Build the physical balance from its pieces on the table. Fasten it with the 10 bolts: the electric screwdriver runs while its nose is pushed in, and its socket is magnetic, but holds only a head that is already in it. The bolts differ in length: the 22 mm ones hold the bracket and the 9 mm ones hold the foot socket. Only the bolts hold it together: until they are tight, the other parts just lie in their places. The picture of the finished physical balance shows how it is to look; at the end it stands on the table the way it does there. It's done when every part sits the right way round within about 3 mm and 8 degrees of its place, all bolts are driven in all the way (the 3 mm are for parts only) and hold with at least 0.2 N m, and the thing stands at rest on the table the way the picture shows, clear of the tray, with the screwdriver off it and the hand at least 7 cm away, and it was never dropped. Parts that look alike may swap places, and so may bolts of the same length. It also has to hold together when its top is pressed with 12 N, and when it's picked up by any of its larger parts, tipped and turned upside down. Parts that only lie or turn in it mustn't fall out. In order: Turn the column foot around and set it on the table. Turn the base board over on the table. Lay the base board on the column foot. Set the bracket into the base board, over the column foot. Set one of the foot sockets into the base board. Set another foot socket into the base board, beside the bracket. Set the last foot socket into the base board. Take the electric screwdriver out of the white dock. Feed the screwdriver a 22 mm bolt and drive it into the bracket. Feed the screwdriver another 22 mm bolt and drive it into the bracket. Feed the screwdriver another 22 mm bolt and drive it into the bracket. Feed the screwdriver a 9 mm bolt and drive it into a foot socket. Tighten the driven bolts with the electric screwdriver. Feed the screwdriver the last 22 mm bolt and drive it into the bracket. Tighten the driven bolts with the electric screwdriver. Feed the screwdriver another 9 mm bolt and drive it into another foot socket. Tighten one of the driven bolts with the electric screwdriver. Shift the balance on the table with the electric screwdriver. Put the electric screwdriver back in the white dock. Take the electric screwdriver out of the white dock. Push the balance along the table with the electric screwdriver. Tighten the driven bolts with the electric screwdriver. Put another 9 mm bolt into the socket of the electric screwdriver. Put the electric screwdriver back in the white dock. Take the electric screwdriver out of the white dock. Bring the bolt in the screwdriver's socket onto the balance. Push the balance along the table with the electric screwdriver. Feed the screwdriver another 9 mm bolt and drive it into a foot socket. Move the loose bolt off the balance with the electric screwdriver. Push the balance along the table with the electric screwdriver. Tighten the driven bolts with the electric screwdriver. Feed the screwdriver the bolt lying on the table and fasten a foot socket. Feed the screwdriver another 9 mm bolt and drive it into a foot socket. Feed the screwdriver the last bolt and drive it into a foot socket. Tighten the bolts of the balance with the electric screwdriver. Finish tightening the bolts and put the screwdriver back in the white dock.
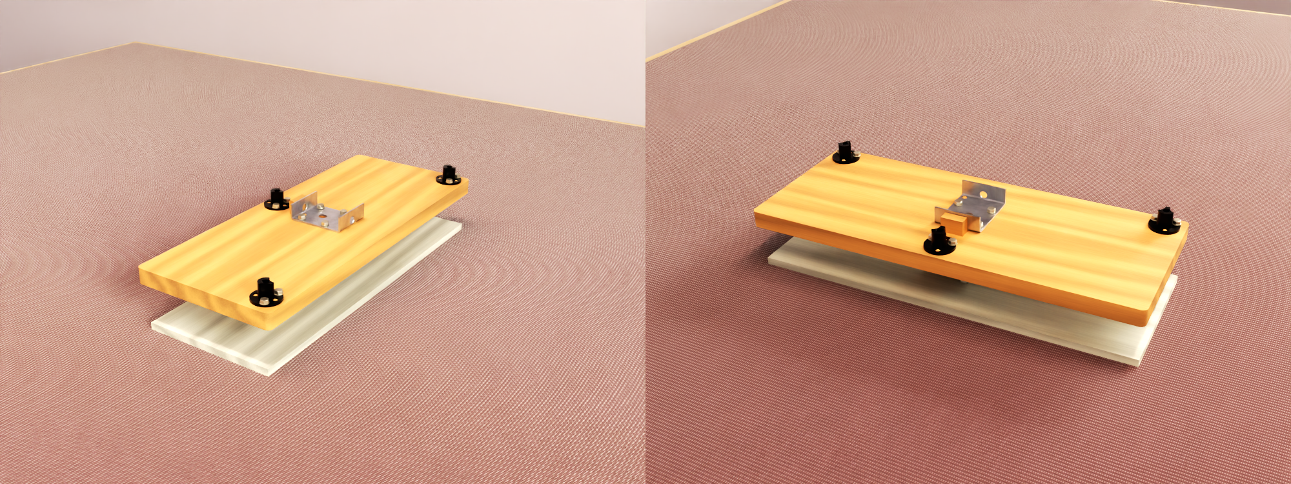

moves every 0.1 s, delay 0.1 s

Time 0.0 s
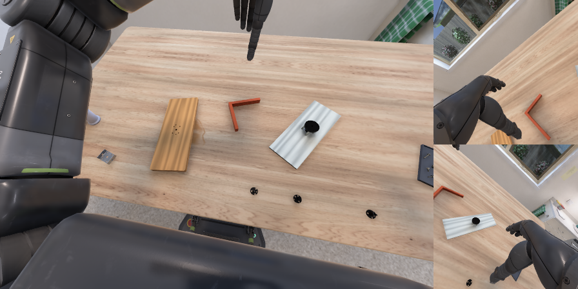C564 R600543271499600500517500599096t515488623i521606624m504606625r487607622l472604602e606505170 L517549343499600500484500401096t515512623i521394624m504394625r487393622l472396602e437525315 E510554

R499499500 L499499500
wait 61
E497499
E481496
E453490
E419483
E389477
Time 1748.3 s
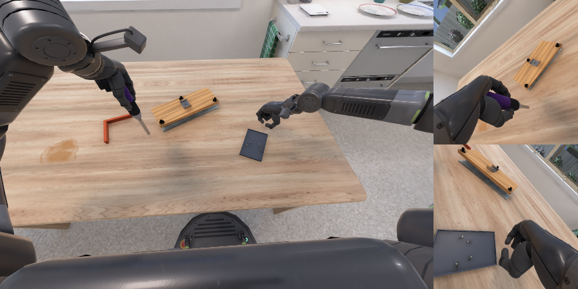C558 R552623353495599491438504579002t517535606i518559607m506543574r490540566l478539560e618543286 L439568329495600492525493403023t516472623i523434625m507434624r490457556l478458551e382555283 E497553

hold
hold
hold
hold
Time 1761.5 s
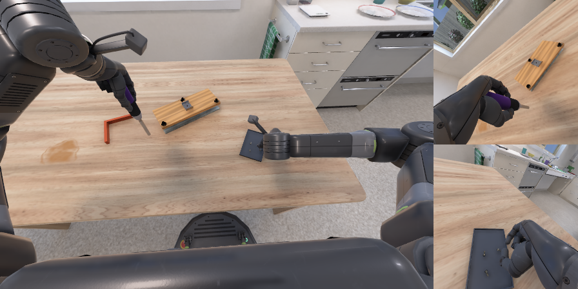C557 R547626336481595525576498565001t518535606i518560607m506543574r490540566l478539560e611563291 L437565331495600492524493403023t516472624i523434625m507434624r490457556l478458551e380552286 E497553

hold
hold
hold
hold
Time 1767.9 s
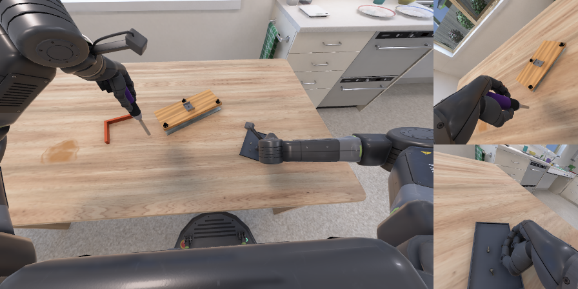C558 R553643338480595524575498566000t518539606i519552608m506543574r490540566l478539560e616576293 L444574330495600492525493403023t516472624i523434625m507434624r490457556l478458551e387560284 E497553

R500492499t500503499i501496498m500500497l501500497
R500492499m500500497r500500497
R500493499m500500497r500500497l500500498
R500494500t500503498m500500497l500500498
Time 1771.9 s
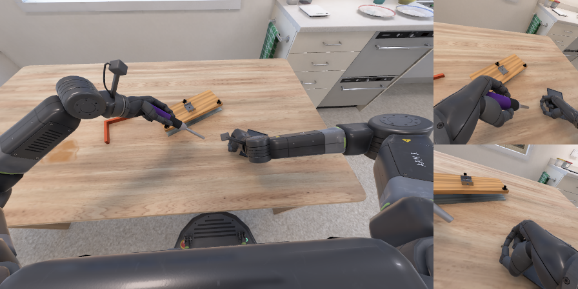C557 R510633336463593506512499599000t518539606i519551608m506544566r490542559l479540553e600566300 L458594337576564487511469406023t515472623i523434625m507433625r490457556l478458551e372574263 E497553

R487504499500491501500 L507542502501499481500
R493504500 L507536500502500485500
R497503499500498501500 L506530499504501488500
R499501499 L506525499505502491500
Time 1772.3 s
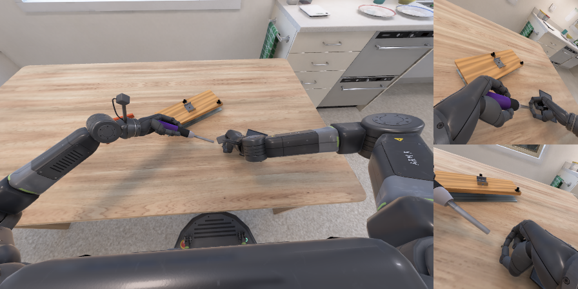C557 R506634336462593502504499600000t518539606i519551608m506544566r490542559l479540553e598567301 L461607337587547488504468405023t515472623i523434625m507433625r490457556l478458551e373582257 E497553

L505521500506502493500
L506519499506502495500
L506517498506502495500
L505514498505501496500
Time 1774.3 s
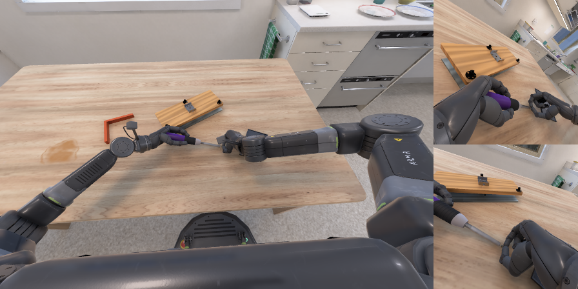C557 R506635336462592502504499600000t518539606i519551608m506544566r490542559l479540553e598567301 L465621337593535489495481402023t515472624i523434625m507434624r490457556l478458551e379594252 E497553

hold
hold
hold
R501500499501500500500 L501499498500501500500
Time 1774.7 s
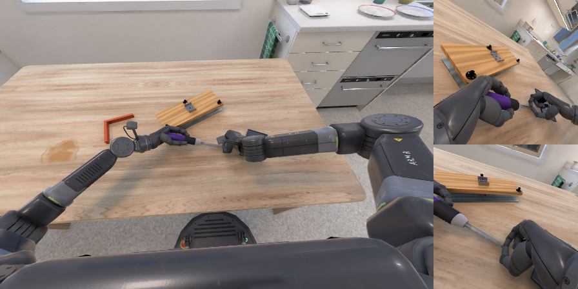C557 R506635336462592502504499600000t518539606i519551608m506544566r490542559l479540553e598567301 L465621337593535489495481402023t515472624i523434625m507434624r490457556l478458551e379594252 E497553

hold
R502501499 L501501499
hold
hold
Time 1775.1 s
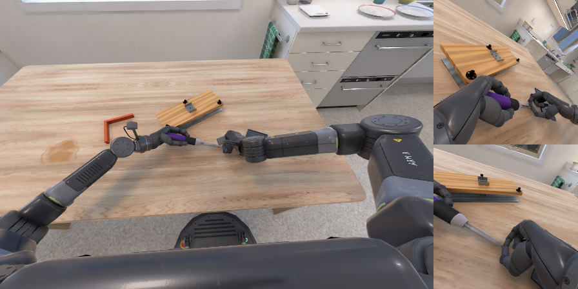C557 R506635336462592503504498600000t518539606i519551608m506544566r490542559l479540553e598567301 L465622337593535488495481402023t516472624i523434625m507434624r490457556l478458551e379595252 E497553

hold
hold
L501499499500500501500
hold
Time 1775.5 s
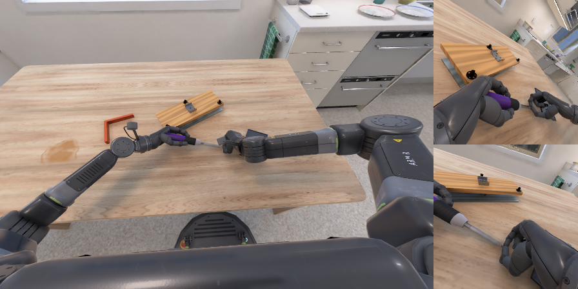C557 R506635336462592503504498600000t518539606i519551608m506544566r490542559l479540553e598567301 L466622337593535488495481402023t516472624i523434625m507434624r490457556l478458551e379595252 E497553

hold
L500499499
hold
hold
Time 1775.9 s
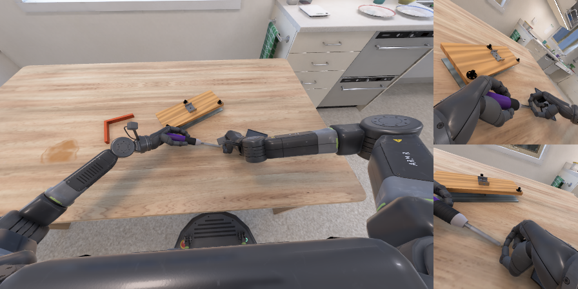C557 R506635336462592503504498600000t518539606i519551608m506544566r490542559l479540553e598567301 L466622337593535488495481402023t516472624i523434625m507434624r490457556l478458551e379595252 E497553

hold
Lt501478492
hold
hold
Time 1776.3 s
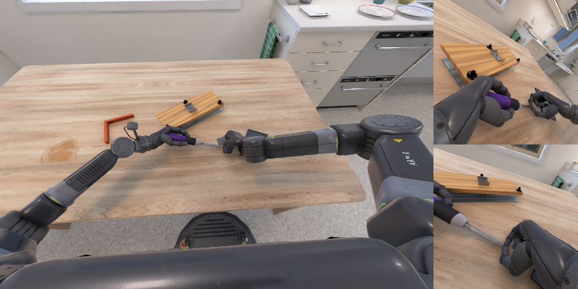C557 R506635336462592503504498600000t518539606i519551608m506544566r490542559l479540553e598567301 L466622337593535488495481402023t516472624i523434625m507434624r490457556l478458551e379595252 E497553

Rt501504498
hold
hold
hold
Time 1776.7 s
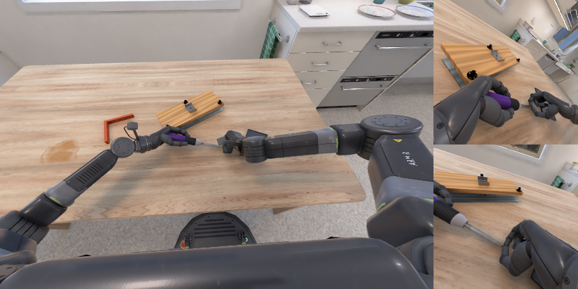C557 R506635336462592503504498600000t518539606i519551608m506544566r490542559l479540553e598567301 L466622337593535488495481402023t516472624i523434625m507434624r490457556l478458551e379595252 E497553

R499499500
R498499500
R497499500m500500499
hold
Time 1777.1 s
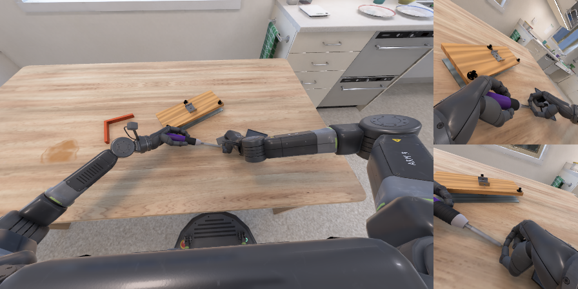C557 R506635336462592503504498600000t518539606i519551608m506544566r490542559l479540553e598568301 L466622337593535488495481402023t516472624i523434625m507434624r490457556l478458551e379595252 E497553

R498499499
hold
R499499500r500501499
R500498500
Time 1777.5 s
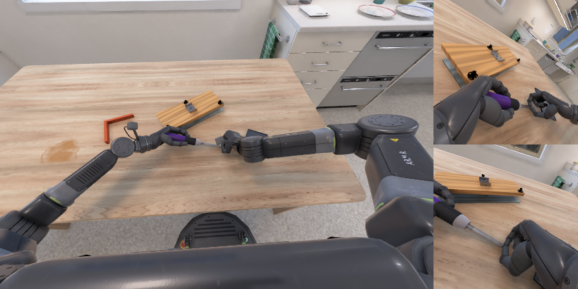C557 R505635336462592503504498600000t518539606i519551608m506544565r490542559l479540553e597568302 L466622337593535488495481402023t516472624i523434625m507434624r490457556l478458551e379595252 E497553

R500497499
hold
hold
R500498499
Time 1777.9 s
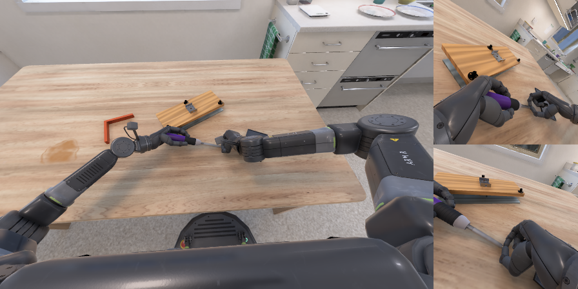C557 R505635336462592503504498600000t518539606i519552608m506544565r490542558l479540553e597568302 L465622337593535488495481402023t516472624i523434625m507434624r490457556l478458551e379595252 E497553

Re498497502
R500499499
R500500499
R500500500
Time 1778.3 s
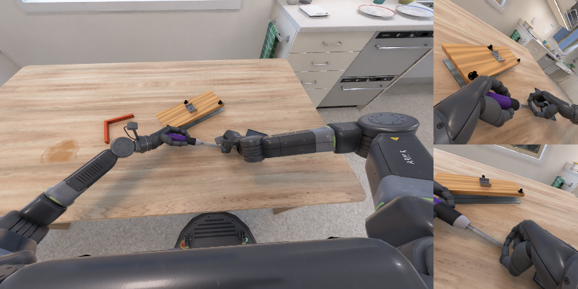C557 R504635336462592503504498600000t518539606i519552608m506544565r490542558l479540553e597567302 L465622337593535488495481402023t516472624i523434625m507434624r490457556l478458551e379595252 E497553

hold
hold
R500499499
hold
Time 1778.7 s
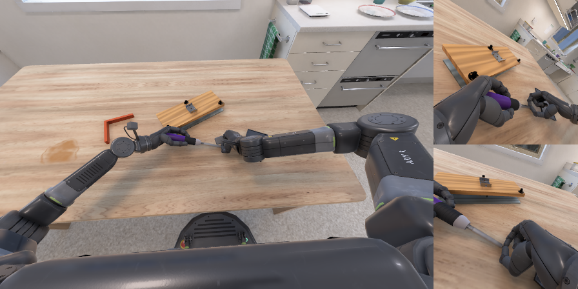C557 R504635337462592503504498600000t518539606i519552608m506544565r490542558l479540553e597567302 L465622337593535488495481402023t516472624i523434625m507434624r490457556l478458551e379595252 E497553

hold
hold
L500499499497499501500
R499499500 L500499499493498501500e495490506
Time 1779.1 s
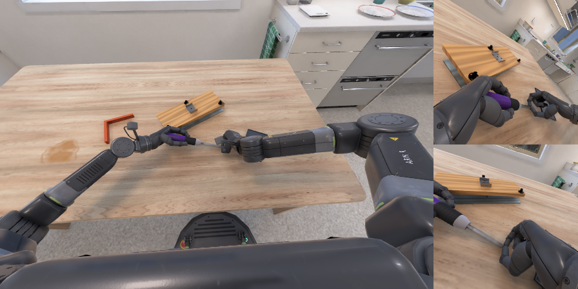C557 R504635337462592503504498600000t518539606i519552608m506544565r490542558l479540553e597567302 L465622337593535488495480402023t516472624i523434625m507434624r490457556l478458551e379595252 E497553

L500499500487496501500
L500500500481494501500t501478493
L500500499478494501500
L501500499478494502500
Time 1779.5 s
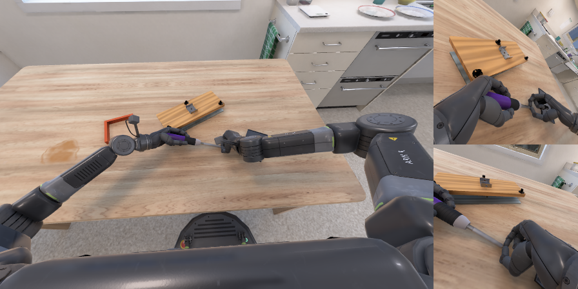C558 R511643336462592502503498600000t518539606i519552608m506544565r490542558l479540553e603575303 L472630336594533488502461408023t516472624i523434625m507434624r490457556l478458551e385599253 E497553

R499499499 L501499499478493502500
L501499499477493502500
L501499498477493502500
L501500499477494501500
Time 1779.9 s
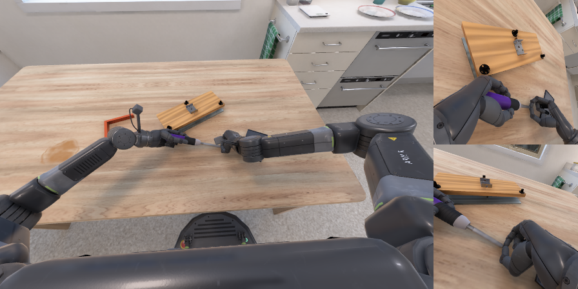C558 R510644336462592502503498600000t518539606i519552608m506544565r490542558l479540553e603576303 L472630336595530488511434425023t516472624i523434625m507434624r490457556l478458551e384596257 E497553

R500499498 L502500499478494501500
L502499499478494502500
Rt500503499 L501499499479494502500t497478493i499511497m499512496l500500499
L501499499481495501500
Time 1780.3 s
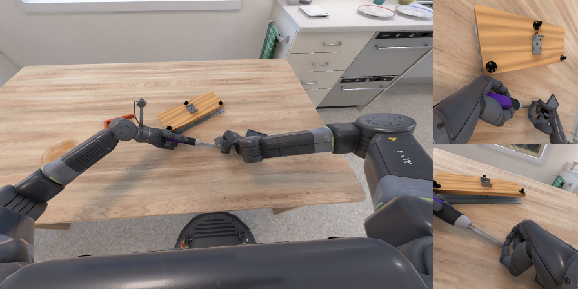C557 R504636336462592503504499600000t518539606i519551608m506544565r490543558l479541553e596568302 L465622337596527487518413454020t518471623i523435625m506434624r490456556l478458551e379586266 E497553

R500498500 L501499499491498501500
L501498499504502501500t498477492
L501498498515505501500m500512496
Ri501497498 L501498498520507500500
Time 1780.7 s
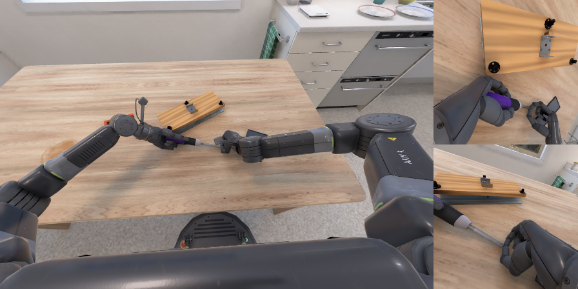C557 R504636336462592503504499600000t517539606i519551608m506544565r490543558l479541553e596568302 L465622337596527487518413454020t517471623i523436625m506435625r490456556l478459550e379586265 E497553

R500497499 L501498499523508500500
R500498499i501497498 L502498500523508500500t499477492i498511497m500513495
R499499499t500503499 L502498499523508500500t503478493
Ri500497499 L502498499523508499500e497503489
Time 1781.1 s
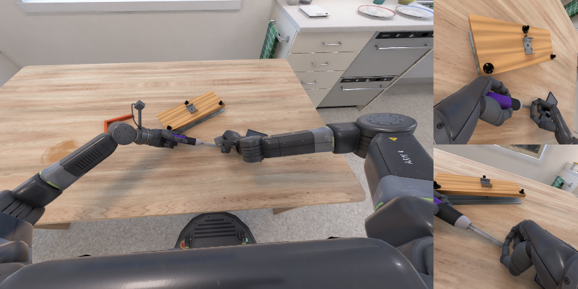C557 R504635337462592503504498600000t517540606i520550607m506544565r490543558l479541553e596567302 L465622337594530486513429431018t514468623i523437625m506435625r490457556l478459550e378587262 E497553

R499500499 L502497499524508499500m499514495
L503498499523507499500t503478492
Rt501504498 L503498498523507499500
Rl500500499 L504498498523508499500t502477491i498513496
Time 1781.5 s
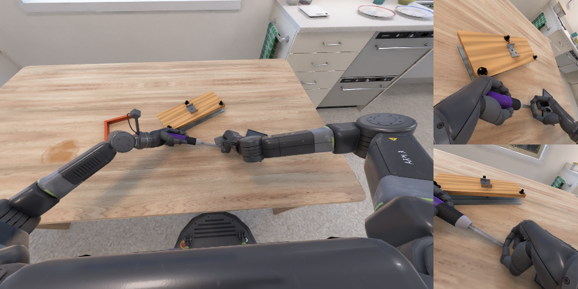C558 R511643336462592503503498600000t517540606i520549607m507544565r490543558l479540553e603576303 L471630337593534488505454411018t515469624i524435625m505436625r490457556l477459551e384597255 E497553

L504498498521508499500
L504498498517506499500m501513495
L504499498511504499500
L504499498
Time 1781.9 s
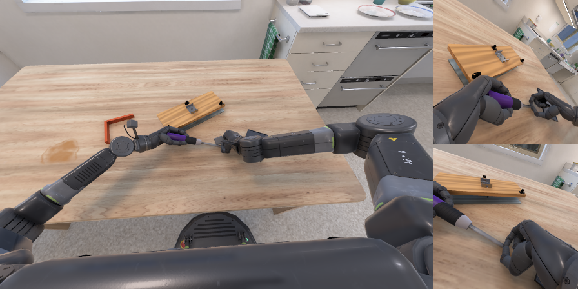C558 R511644336462592503503498600000t517540606i520549607m506544565r490543558l479540552e603576303 L471630336592537489497480402017t515468623i524436625m506436625r490457555l478459550e386601250 E497553

hold
hold
hold
hold
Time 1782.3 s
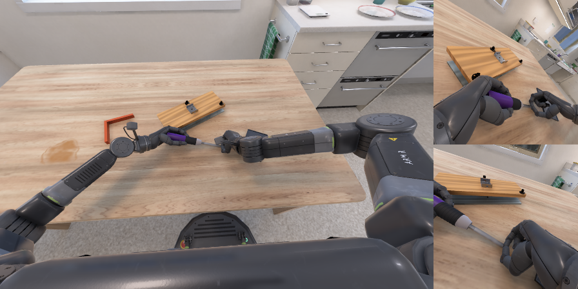C558 R511644336462592503503498600000t517540606i520549607m506544565r490543558l479540552e603576303 L471630336592537490497481402017t515468623i524436625m506436625r490457555l478459550e386602250 E497553

R499500499m500500501r500499501l500500501 Lm500514494
R500500499t500503499i500499499 Lt503477491
R503500499m500500502r500499502l500500502
R506500498t500502500i500499500m500500502
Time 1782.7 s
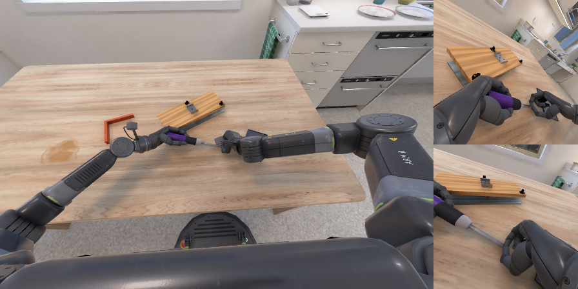C558 R511644336462592503503498600000t517540606i520549607m506544566r490542559l479540553e604576303 L471630336592537490497481402017t515468623i524436625m506436625r490457555l478459550e386602250 E497553

R508500499i500499500m500500503r500500502l500500502
R510500499r500500502
R509499500t501502499l500499501 Lt504477491
R507499499t501501499i500501500m500500502r500499502l500499501 Lt505477492
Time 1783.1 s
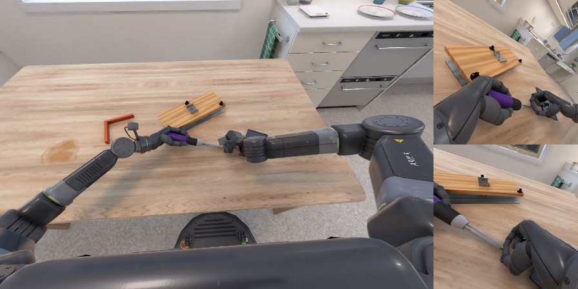C557 R507636336462592503503498600000t517540607i519549607m506544569r490541561l479540555e599567301 L465622337592536488495481402017t514468623i524436625m506436626r490457555l478459550e379594252 E497553

Rl500499502
hold
hold
Ri500499500
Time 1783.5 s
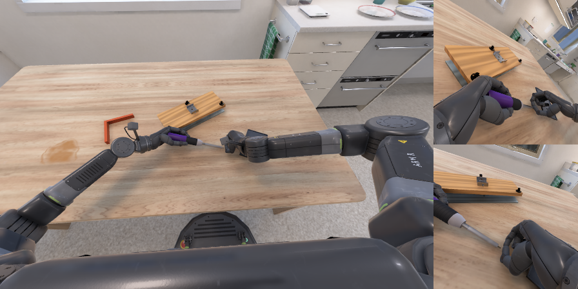C557 R508635336462592503504498600000t517540606i519550607m506544571r490540563l478539557e600567300 L465622337592536488494481402017t515468624i524436625m506436626r490457555l478459550e379594252 E497553

hold
hold
hold
hold
